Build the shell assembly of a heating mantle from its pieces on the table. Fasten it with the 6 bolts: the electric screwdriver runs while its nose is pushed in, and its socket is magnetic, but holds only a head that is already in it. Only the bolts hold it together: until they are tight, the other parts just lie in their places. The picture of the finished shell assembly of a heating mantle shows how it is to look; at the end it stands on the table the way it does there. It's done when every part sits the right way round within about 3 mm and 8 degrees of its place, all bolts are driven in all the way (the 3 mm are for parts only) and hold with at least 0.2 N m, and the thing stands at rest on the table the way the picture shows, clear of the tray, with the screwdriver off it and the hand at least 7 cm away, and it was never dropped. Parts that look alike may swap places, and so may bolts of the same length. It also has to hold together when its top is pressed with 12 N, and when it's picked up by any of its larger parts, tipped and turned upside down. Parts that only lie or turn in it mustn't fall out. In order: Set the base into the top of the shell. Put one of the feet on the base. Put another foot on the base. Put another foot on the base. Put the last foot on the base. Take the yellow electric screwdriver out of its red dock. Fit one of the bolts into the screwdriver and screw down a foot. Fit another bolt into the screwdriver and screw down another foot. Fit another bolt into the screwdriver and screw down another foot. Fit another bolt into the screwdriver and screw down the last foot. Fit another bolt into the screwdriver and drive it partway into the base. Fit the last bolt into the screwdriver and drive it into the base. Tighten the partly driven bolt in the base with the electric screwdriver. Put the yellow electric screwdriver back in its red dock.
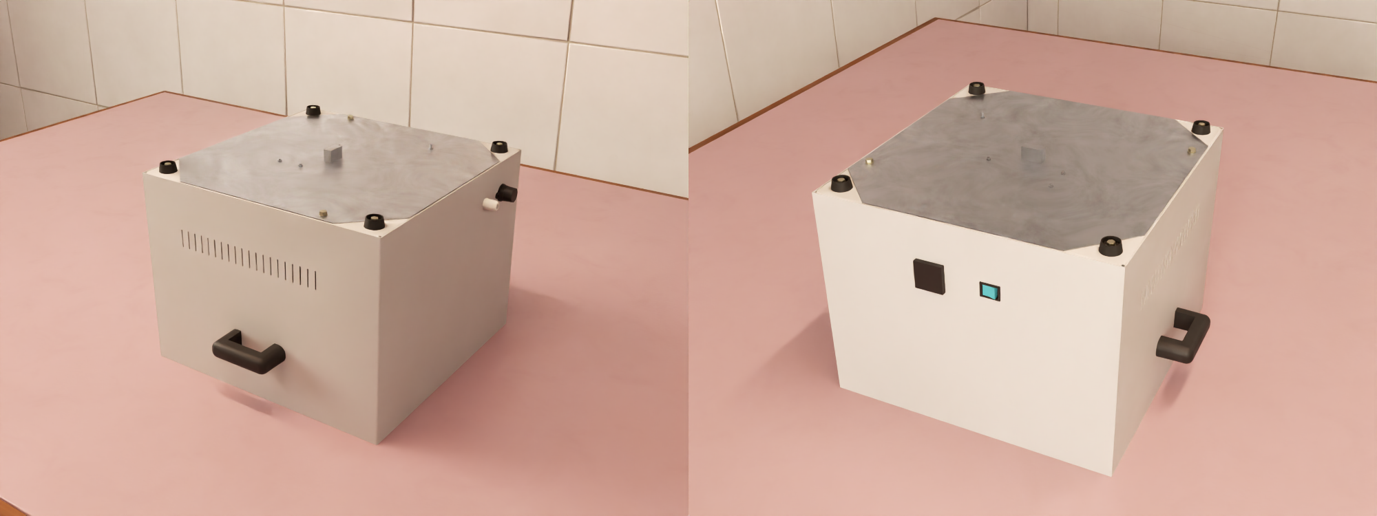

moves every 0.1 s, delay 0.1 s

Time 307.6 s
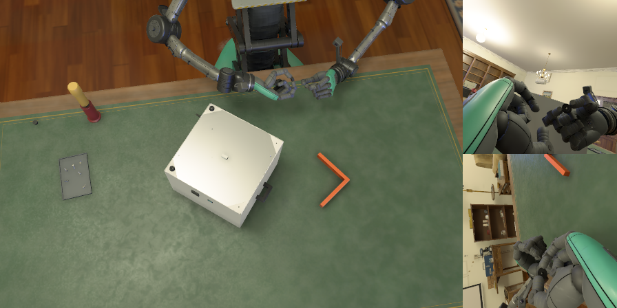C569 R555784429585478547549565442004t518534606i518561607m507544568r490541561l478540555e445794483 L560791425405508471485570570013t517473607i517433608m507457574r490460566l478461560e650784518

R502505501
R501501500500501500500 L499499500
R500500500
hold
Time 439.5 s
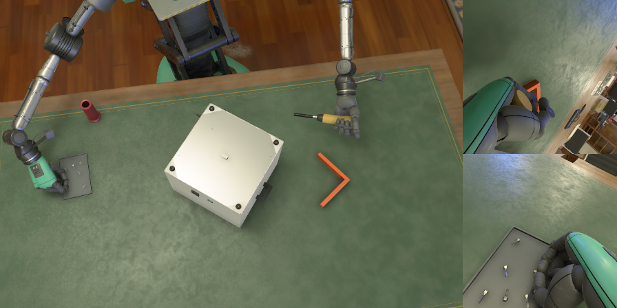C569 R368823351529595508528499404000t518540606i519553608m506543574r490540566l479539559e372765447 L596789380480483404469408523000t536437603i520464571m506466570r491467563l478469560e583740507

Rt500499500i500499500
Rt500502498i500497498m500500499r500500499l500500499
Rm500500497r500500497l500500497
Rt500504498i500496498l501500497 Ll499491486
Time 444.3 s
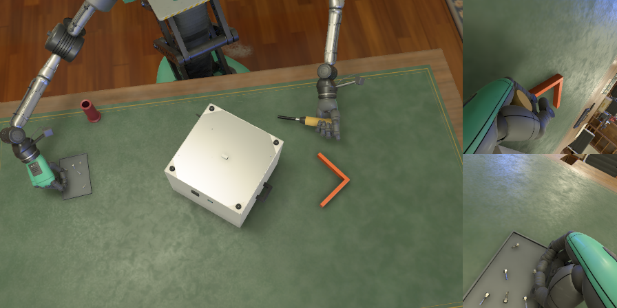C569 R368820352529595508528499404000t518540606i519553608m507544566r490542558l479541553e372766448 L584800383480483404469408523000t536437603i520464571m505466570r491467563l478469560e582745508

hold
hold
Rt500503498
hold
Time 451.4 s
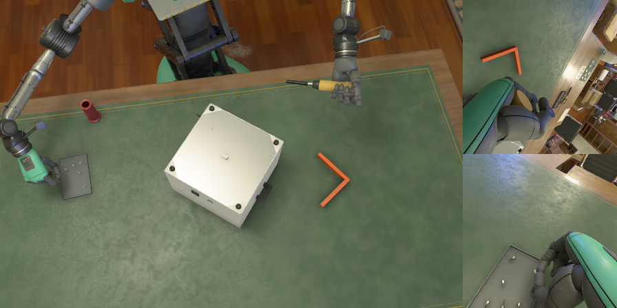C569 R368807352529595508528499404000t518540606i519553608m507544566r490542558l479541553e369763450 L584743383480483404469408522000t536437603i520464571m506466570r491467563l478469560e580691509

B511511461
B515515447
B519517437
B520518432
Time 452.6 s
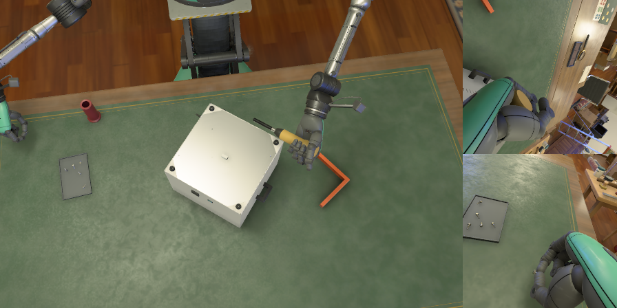C569 R334807388530595497492499400000t518540606i519553608m507544566r490542558l479541553e370763479 L547743340447483417479408532000t536437603i520464571m506466570r490467563l478469560e588691460

hold
hold
Ll500492487
hold
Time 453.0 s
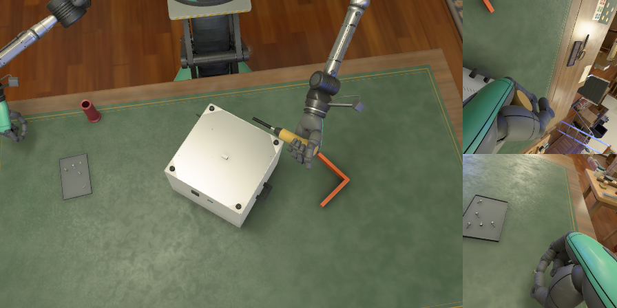C569 R335807388530595497492499400000t518540606i519553608m507544566r490542558l479541553e370763479 L547743340447483417479408532000t536437603i520464571m506466570r490467563l478469560e588691460

hold
hold
hold
hold
Lr500491491
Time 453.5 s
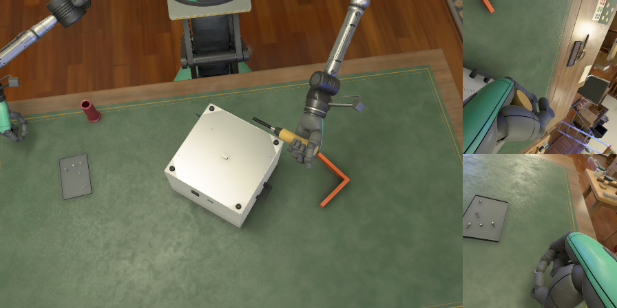C569 R334807388530595497492499400000t518540606i519553608m507544566r490542558l479541553e370763479 L547743340447483417479408532000t536437603i520464570m505466570r490467563l478469560e588691460

hold
hold
hold
hold
Ll501491487
hold
hold
hold
hold
hold
hold
Ll500492487
hold
hold
Li502492486
hold
hold
Li501492486
hold
hold
Lr499491492
Lm499489491
hold
hold
hold
Lr500491492
hold
hold
hold
Lm500490491
hold
hold
Li500492486
hold
hold
hold
hold
Li501492486
hold
Lr500491491
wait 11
Lr499491492
hold
hold
hold
hold
hold
Lm500490490
hold
hold
hold
L500498501
R505498499 L498494503498502499500
R512496498 L497489507495504498500i502492486
R524494496 L493480514490508495500m500490491r500491491
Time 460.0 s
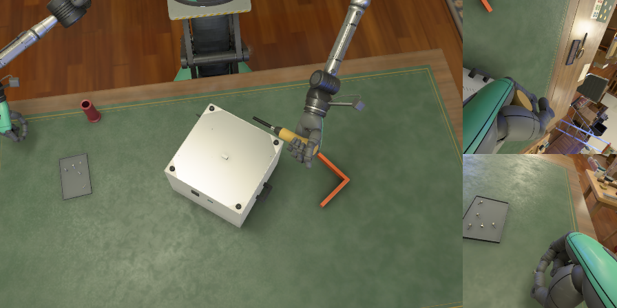C569 R337806387530595497492499400000t518540606i519553608m507544566r490542558l479541553e370764480 L547740341444481419479409536000t536437603i520464570m505466569r490467563l478469560e590692462

R535492493500500499500 L489471521484512492500
R541491491 L486466523481514491500i501492486
R542491491 L484466523480514492500
R540492492 L483469523481513492500
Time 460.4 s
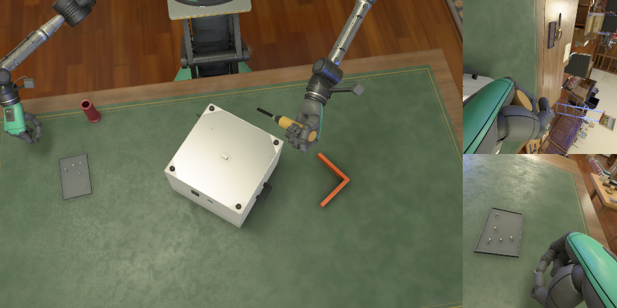C569 R350803384531595497492500400000t518540606i519553608m507544566r490542558l479541553e372767483 L541729349430472434477422558000t536437602i520464570m506466569r491467563l478469560e598698469

R537493493500501499500 L483474524483513492500
R532494494 L484479523485512493500
R527495495500500499500 L487486521487509495500r500491492
R523495495 L488490520488508495500
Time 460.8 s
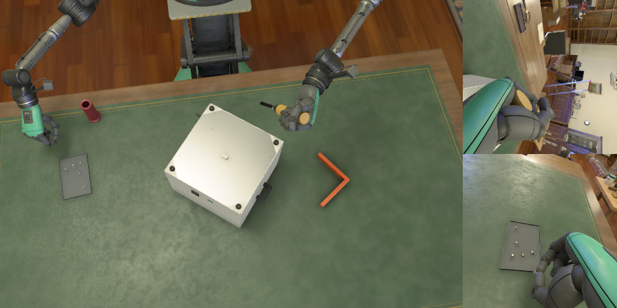C569 R366800382531595497491500400000t518540606i519552608m507544566r490542558l479541553e375771486 L533719360416467456481442580000t536437602i520464570m506466569r491467563l478469560e606717476

R522495495 L487491520488508495500m500489491e502550507
R526494494499500499500 L485493523487509495500
R530494494 L483496526486510494500
R533494494500500499500 L480495530484512493500
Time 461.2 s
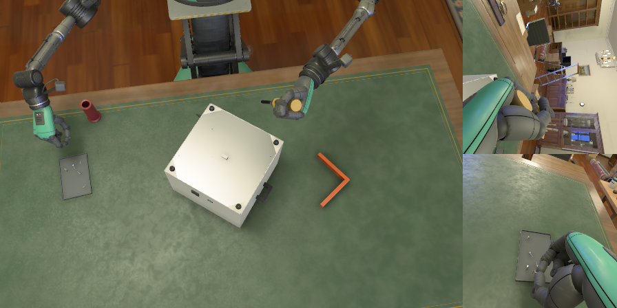C569 R378798379532595496491499400000t518540606i519552608m507544566r490542558l479541553e376772486 L527717370409468473488459591000t536437602i520464570m506466569r491467563l478469560e606736479

R536492493 L477494533481513493500l500491488
R539491492500500499500 L476493535480514492500e488536503
R540490491 L475493535479514492500
R539490491500500499500 L475493534480514492500r499491492e488524497
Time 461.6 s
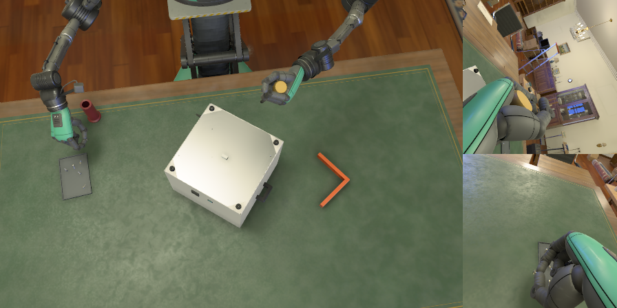C569 R394795376533594497491500400000t518540606i519552608m507544566r490542558l479541553e378773483 L517715385403476499502487599000t536437602i520464570m506466569r491467563l478469560e602751481

R536491493 L477495531482513493500
R530494495 L481494526485511494500
R521496497500501499500 L487495518490508495500i500492486
R512498499 L492497511494505497500
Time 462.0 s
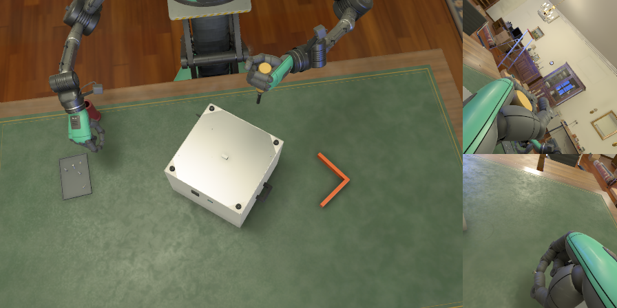C569 R406792374533594497491500400000t518540606i519552608m507544566r490542558l479541553e379774479 L509714396402487518517507598000t536437602i520464570m506466569r491467563l478469560e598757479

L497498505
Li501492486
L500499500500500499500
Lm499489491
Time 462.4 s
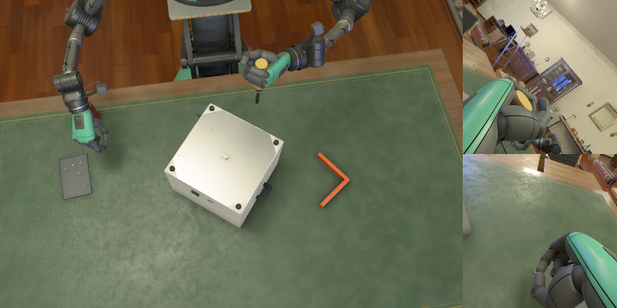C569 R407792374534594497490500400000t518540606i519552608m507544566r490542558l479541553e379774479 L508714397403488520519509598000t536437603i520464570m506466569r491467563l478469560e598757479

hold
L500499501499500499500 B497499500
B486496500
R500499501 L499498502 B471491501
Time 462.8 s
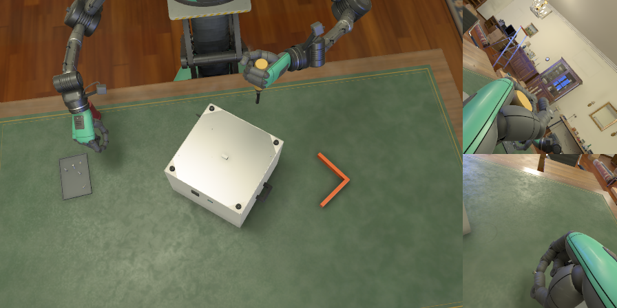C569 R407793375534594497490500400000t518540606i519552608m507544566r490542558l479541553e378774481 L508715398403489520519509598000t536437603i520464570m505466570r491467563l478469560e597757481

B458487501
Ll500491489 B453485501
R498498504499500500500 B455487500
B466490501
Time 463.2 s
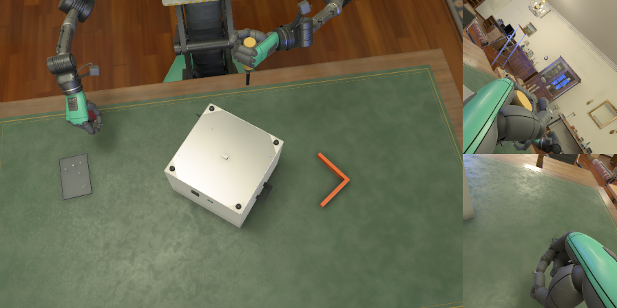C569 R399792391534594496491500400000t518540606i519552608m507544566r490542558l479541553e372774493 L500713416403489520519510598000t536437603i520464570m505466570r491467563l478469560e591757494

B482494500
B495495500
Ri501497498 Lr500491493 B500490500
Lm500490491 B502481501
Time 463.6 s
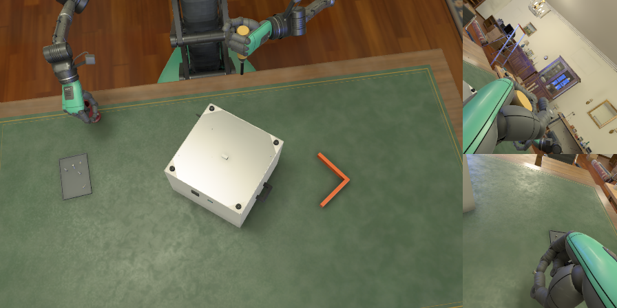C569 R396792396533594497491500400000t518540606i519552608m507544566r490542558l479541553e366774501 L497714420403488519518509598000t536437603i520464570m505466570r491467563l478468560e585757502

B502471500
B503463500
Lr500491492 B504456500
B505449501
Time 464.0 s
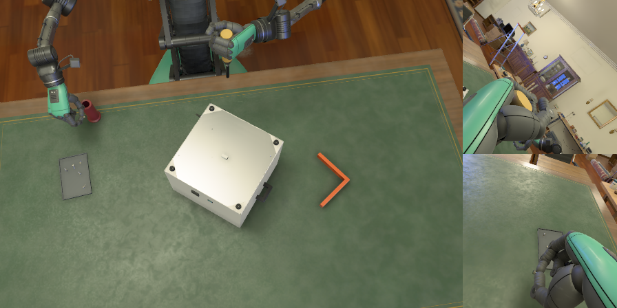C569 R381792394534594496491499400000t518540606i520552608m507544566r490542558l479541553e352774498 L481714418403489520519509598000t536437603i520464570m505466570r491467563l478468560e571757499

B506444501
B506440501
B506438500
B505436501
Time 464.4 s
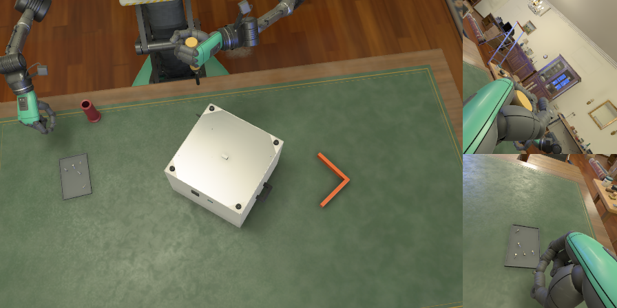C569 R357792387534594497491500400000t518540606i520552608m507544566r490542558l479541553e328774492 L458714411403489519518509598000t536437603i520464570m505466570r491467563l478468560e547757493

B506437501
Ll500492488 B506439501
B505443500
B504447500
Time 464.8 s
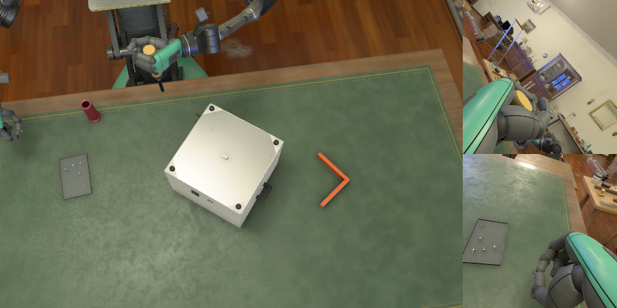C569 R332792380534594497491500400000t518540606i520552608m507544566r490542558l479541553e303774485 L433714405402489519518509598000t536437603i520464570m505466570r491467563l478469560e522757487

Lm500490491 B504454500
Ll501492488 B504461501
B503469500
Li502492486 B502478500
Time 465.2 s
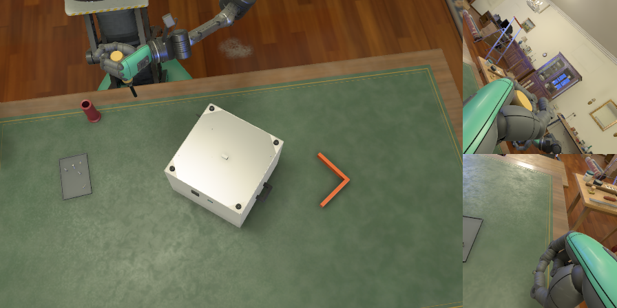C569 R316792376534594497491500400000t518540606i520552608m507544566r490542558l479541553e287774481 L416714401402489519518509598000t536437603i520464570m506466570r491467563l478469560e506757483

Ll500492488 B501488500
hold
Li501492486
hold
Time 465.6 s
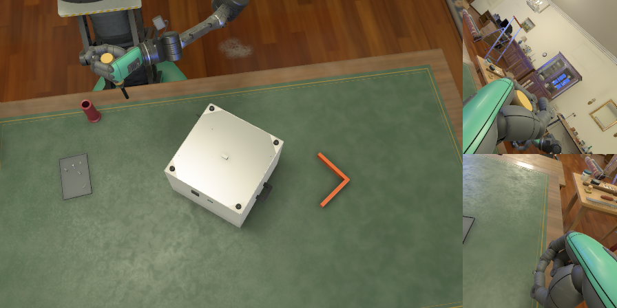C569 R313792376534594497492500400000t518540606i520552608m507544566r490542558l479541553e284774480 L414714400402489519518509598000t536437603i520464570m506466570r491467563l478469560e502757482

Lr499491492
hold
hold
hold
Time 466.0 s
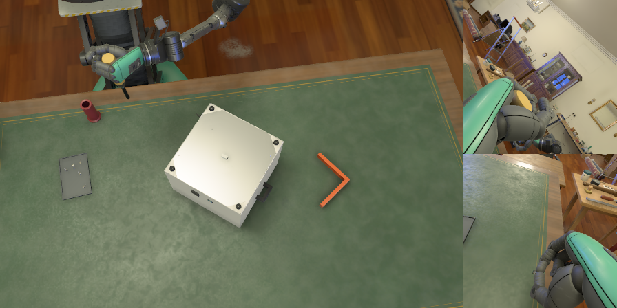C569 R313792376534594497491500400000t518540606i520552608m507544566r490542558l479541553e284774480 L413714400402489519518509598000t536437603i520464570m506466570r491467563l478469560e503757482

hold
hold
hold
Ll501492488
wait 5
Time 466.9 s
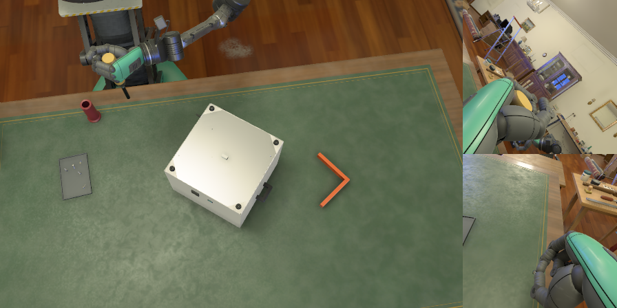C569 R313792376534594497491500400000t518540606i520552608m507544566r490542558l479541553e284774480 L414714400402489519518509598000t536437603i520464570m506466570r491467563l478469560e503757482

Ll500492488
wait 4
Lr500491491
R501498501 L501498500500499500500i500492486
R503495501 L502496499501498501500
R511499503500499500500 L504507497505493504500
R520506505500498499500 L507523495509487508500r500491492
R526512506500498499500 L508536494512483512500i501492486
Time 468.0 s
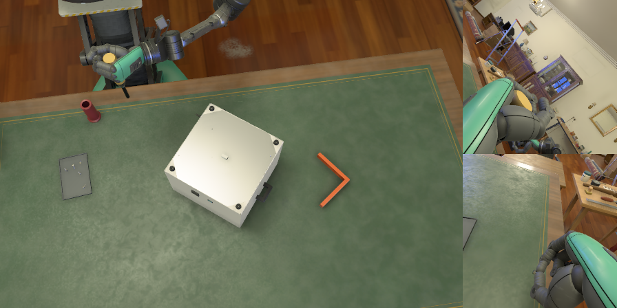C569 R316792376534594497492500400000t518540606i520552608m507544566r490542558l479541553e285775481 L415716399402484511511505599000t536437603i519464570m506466569r491467563l478469560e504758487

R527512505500498499500 L507538494513482513500
R527513505500498499500 L506539493513482513500
R527512506500498499500t501503498 L505539493513481513500
R527512507500498499500 L506539495513481513500
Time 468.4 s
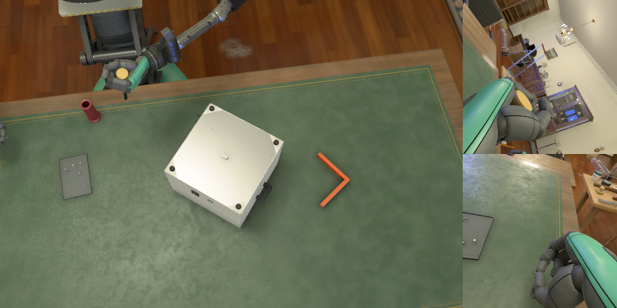C569 R328797379535594498495500400000t518540606i520552608m507544566r490542558l479541553e288778482 L418731395408465482485487598000t536437603i519464570m506466569r491467563l478469560e504761497

R528512507500498499500 L507539496513482512500e496508509
R529512507500498499500 L507538495514482512500
R529512507500498499500 L505537493514481513500
R527511506499498499500 L504536493513481513500r499491492
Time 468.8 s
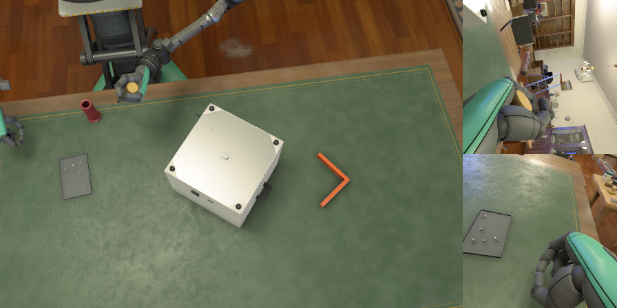C569 R340803382536593500498500400000t518540606i520552608m507544566r490542558l479541553e292781483 L422747391425456451465464587000t536437603i519464570m506466569r491467563l478469560e501767499

R527512505499498499500 L504537493513482513500
R527513506500498499500 L505536493514482513500
R528514506500497499500i500498499 L505536493514481513500
R527514507 L504535493514481513500
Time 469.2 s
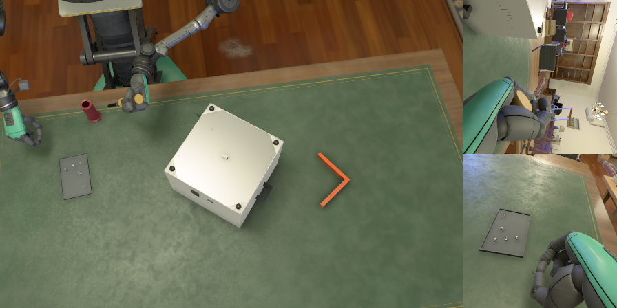C569 R351808385538593500501500400000t518540606i520552608m507544566r490542558l479541553e297784483 L425763387450455426454442567000t536437603i519464570m506466569r491467563l478469560e490778500

R527514507500498499500 L503534493514481513500l501492489
R527513507500498498500 L503534492514482513500
R527513506500498498500 L504535491514482514500m499490491
R527512505500498499500 L505535491514481514500
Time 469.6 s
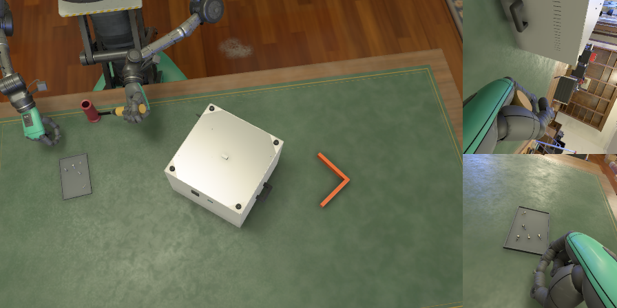C569 R363814388539592502505500400000t518540606i519552608m507544566r490542558l479541553e302787484 L428779384480464409452423541000t536437603i519464570m506466570r491467563l478469560e475787499

R527512505500498499500 L505535492514481513500r500491493e464513490
R524513505500498499500 L500533493512484512500i502492486l500492489
R518515504 L494530494510487510500l499490488
R511513503500499500500 L491523497507492506500
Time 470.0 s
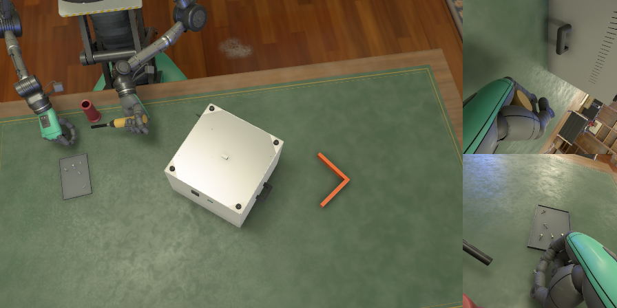C569 R372819390540592503507500400000t518540606i519552608m507544566r490542558l479541553e306789484 L430792380506477403459411518000t536437603i520464570m505466570r491467563l478469560e464791496

R505510502 L492516499
R501506500 L495509500501499501500m500490491
hold
L499499500501500501500
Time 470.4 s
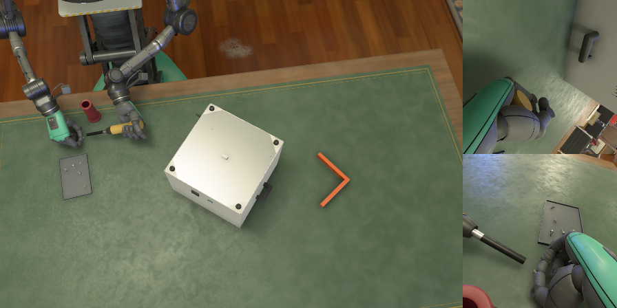C569 R375823390540592503508500400000t518540606i519552608m507544566r490542558l479541553e308790484 L428800379514483403462408511000t536437603i520464570m505466570r491467563l478469560e457793494

hold
L500499500501500502500
hold
Li501492487r499491492
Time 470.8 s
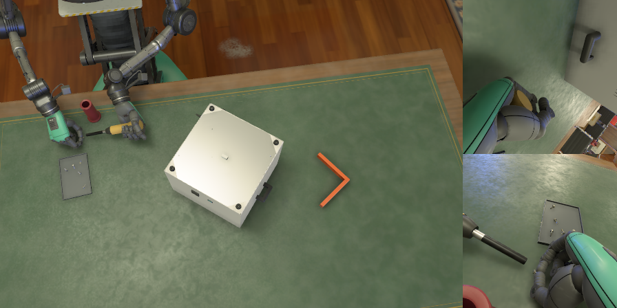C569 R375823390540592503508500400000t518540606i519552608m507544566r490542558l479541553e308790484 L428801379515484402463408510000t536437603i520464570m505466570r491467563l478469560e457793494

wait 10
R500500501 Lm500490491
R500502500
R500503500 Lr500491492
R500503500 Ll500489488
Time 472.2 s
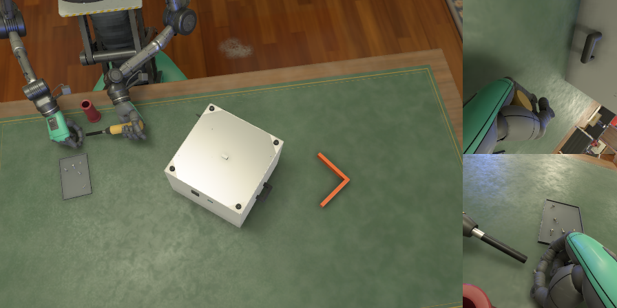C569 R375824390540591503508500400000t518540606i519552608m507544566r490542558l479541553e308790485 L428800379515484402463407510000t536437603i520464570m505466570r491467563l478469560e457793494

R500500500
hold
hold
hold
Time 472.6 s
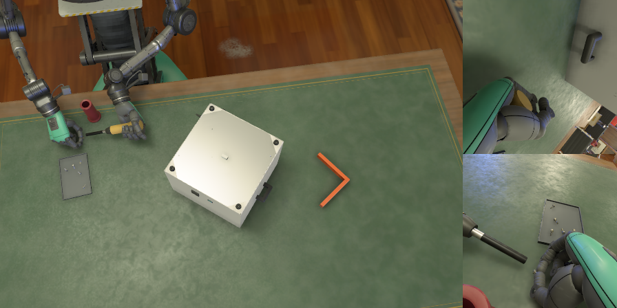C569 R375824390540592503508500400000t518540606i519552608m507544566r490542558l479541553e308790485 L428801379515484402463407510000t536437603i520464570m505466570r491467563l479468560e457793494

Ll499490488
hold
hold
hold
hold
hold
hold
hold
Lr499491492
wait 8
Rt500503498
hold
hold
hold
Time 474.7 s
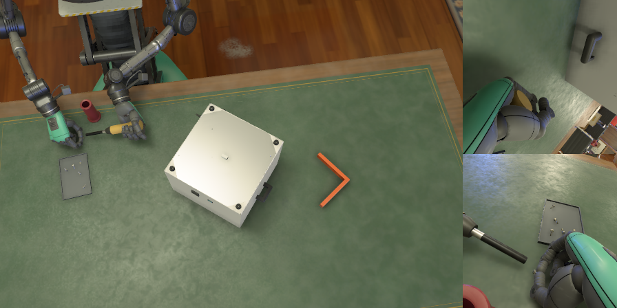C569 R375824390540592503508500400000t518540606i519552608m507544566r490542558l479541553e308790484 L428801379515484402463407510000t536437603i520464570m505466570r491467563l478469560e457793494

Lr500491492
Lm500490490
hold
hold
hold
hold
hold
Lm500490491
hold
hold
hold
Li501492486
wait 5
Ll500490488
hold
hold
hold
Lr499491492
hold
L499501500
L499503500m499490491l499491488
L498504501
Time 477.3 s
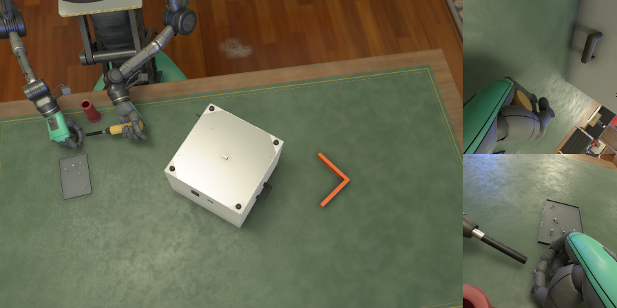C569 R375824390540592503508500400000t518540606i519552608m507544566r490542558l479541553e308790484 L427801379515484402464407510000t536437603i520464570m506466569r491467563l478469560e457793494

L498504501
L498504501
L499504501
L499503501
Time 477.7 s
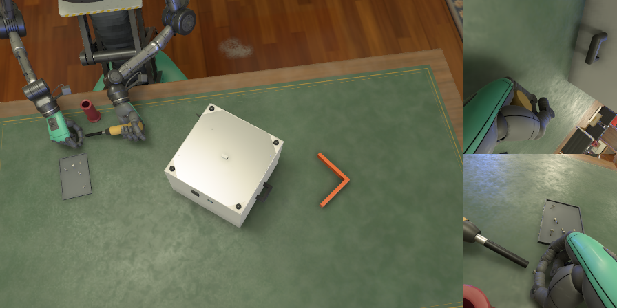C569 R375824390540592503508500400000t518540606i519552608m507544566r490542558l479541553e308790484 L427803380515484402463407510000t536437603i520464570m505466569r491467563l478469560e456793494

L499503500
Lm500490491l500490488
L500502499
hold
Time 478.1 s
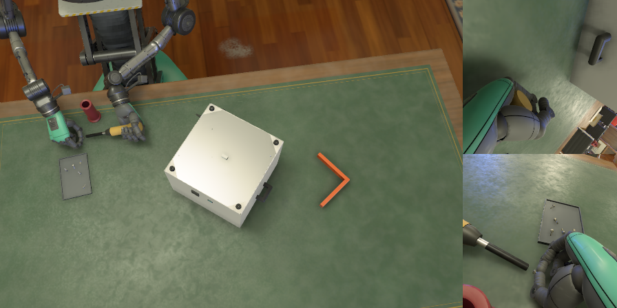C569 R375824390540592503508500400000t518540606i519552608m507544566r490542558l479541553e308790484 L426804379515484402464407510000t536437603i520464570m505466570r491467563l478469560e456793494

L500501500
L499501500
hold
R499499501 L500501500
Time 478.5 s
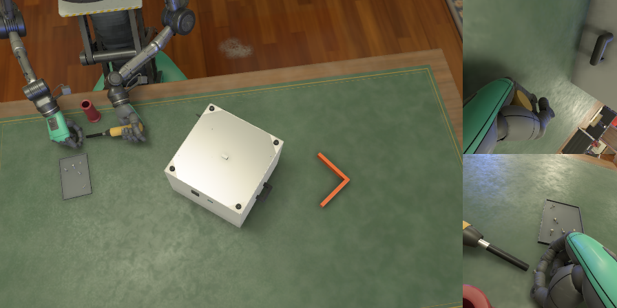C569 R375824390540592503508500400000t518540606i519552608m507544566r490542558l479541553e308790484 L426805379515484402463407510000t536437603i520464570m505466570r491467563l478469560e455793494

hold
L501501500i501492487
R501500500 L500501500
L500501500
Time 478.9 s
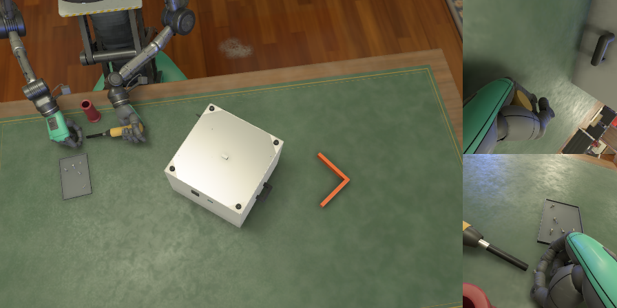C569 R375824390540592503508500400000t518540606i519552608m507544566r490542558l479541553e308790485 L426806379515484402463407510000t536437603i520464570m505466570r491467563l478469560e455793494

L500501500m500490491
R500499500 Lr500491493
hold
L500501501
hold
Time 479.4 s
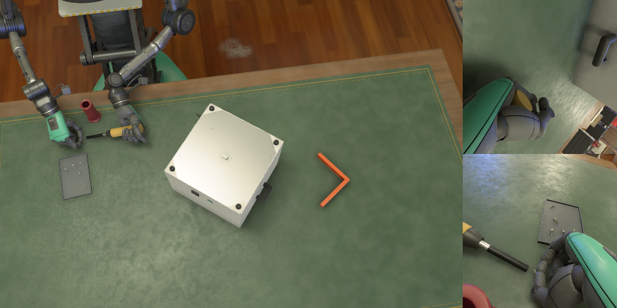C569 R375824390540592503508500400000t518540606i519552608m507544566r490542558l479541553e308790485 L426807379515484402464407510000t536437603i520464570m505466570r491467563l478469560e455793494

R500499500 L500499500
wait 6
Rt500504498 Lr499491492
hold
R500501500m500500499
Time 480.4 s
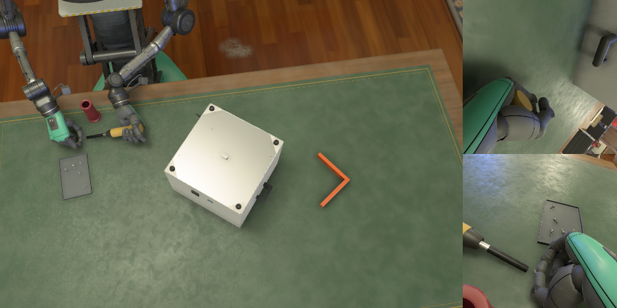C569 R375824390540592503508500400000t518540606i519552608m507544566r490542558l479541553e308790484 L426806379515484402464407510000t536437603i520464570m505466570r491467563l478469560e455793494

hold
Lr500491492
hold
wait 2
Rt501505497i501496498
